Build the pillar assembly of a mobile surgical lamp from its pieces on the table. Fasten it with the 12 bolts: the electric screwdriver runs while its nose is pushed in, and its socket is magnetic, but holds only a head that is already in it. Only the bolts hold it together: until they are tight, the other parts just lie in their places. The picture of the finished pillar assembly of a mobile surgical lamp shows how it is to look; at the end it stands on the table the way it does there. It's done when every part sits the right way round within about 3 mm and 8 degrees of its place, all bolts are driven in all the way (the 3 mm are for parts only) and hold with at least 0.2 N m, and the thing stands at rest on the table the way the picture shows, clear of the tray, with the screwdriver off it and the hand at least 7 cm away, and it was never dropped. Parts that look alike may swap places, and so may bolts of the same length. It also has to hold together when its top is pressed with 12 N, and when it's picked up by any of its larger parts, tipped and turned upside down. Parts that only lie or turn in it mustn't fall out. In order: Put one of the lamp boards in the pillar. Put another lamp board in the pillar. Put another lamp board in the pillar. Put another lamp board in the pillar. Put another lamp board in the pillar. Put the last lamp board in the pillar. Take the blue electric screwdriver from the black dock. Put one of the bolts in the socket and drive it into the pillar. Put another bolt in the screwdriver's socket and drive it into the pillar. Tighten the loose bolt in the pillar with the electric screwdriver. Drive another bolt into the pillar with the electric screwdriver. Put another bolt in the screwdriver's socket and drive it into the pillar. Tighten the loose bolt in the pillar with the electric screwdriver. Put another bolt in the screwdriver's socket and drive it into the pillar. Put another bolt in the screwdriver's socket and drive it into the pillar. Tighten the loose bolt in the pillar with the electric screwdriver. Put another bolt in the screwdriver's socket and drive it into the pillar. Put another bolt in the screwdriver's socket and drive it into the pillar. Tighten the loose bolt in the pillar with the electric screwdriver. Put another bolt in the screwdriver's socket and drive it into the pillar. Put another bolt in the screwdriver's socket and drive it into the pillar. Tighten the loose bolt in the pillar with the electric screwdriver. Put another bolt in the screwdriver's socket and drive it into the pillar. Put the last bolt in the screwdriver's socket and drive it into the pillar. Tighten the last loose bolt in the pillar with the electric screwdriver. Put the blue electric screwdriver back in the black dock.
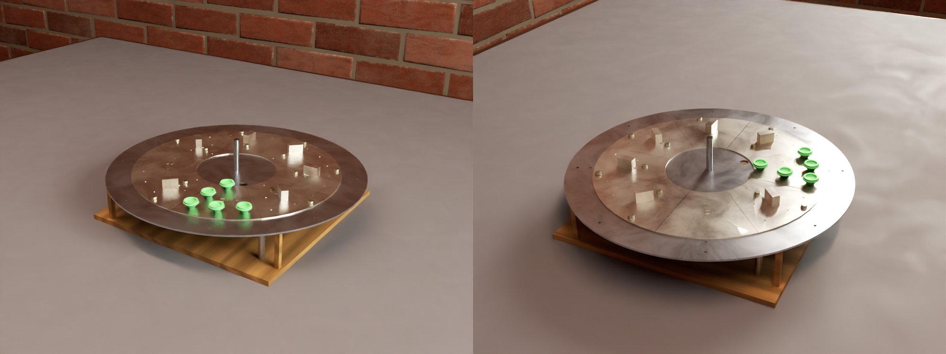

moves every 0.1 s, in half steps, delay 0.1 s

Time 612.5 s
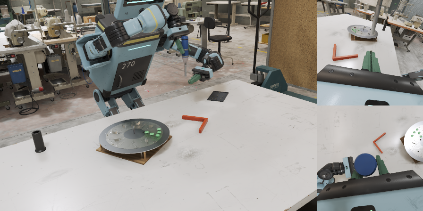C523 R532583600533587463426500433034e451552578 L535625608428526436433501575002e574618720

R526512523
R515508513
R507502505
hold
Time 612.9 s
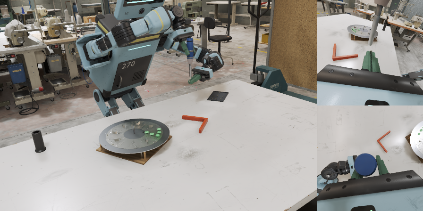C523 R538586605533587463426500433034e457553582 L535625608428526436433501575002e574618720

hold
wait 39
R497504503
R493512506
R493516506
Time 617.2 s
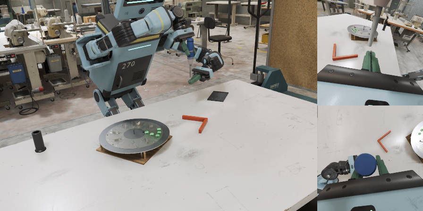C523 R538587605534587463426500433034e457553582 L535625608428526436433501575002e574618720

R495514503
R496510501
R498508500
hold
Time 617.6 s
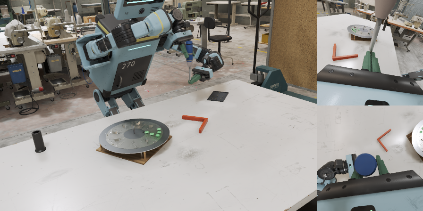C523 R537590606534587463426500433034e457555581 L535625608428526436433501575002e574618720

L500498500
hold
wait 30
R498502502
R497502505
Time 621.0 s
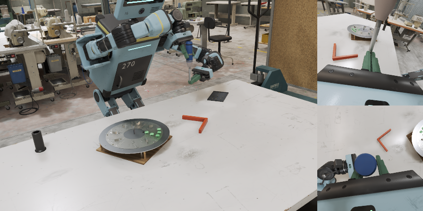C523 R537590606534587463426500433034e457555581 L535625608428527436433501575002e574618720

R495502505
R496500501
hold
R502500498
